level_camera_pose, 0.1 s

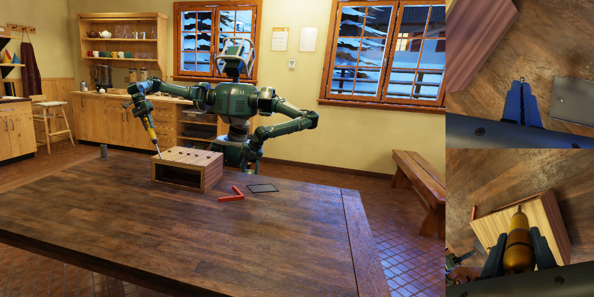R -362 305 1440, 39 89 -22, -77 45 46, 31. L 125 481 1414, -40 89 22, 92 38 12, 2. Base. Camera 1369, 1 27 96, 100 -5 0
R409576610539589478423545546031 L531620603460589522592538512002 B500500500

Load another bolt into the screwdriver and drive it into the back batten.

R409574610540589478423545546000 L525614603449581529582535545000
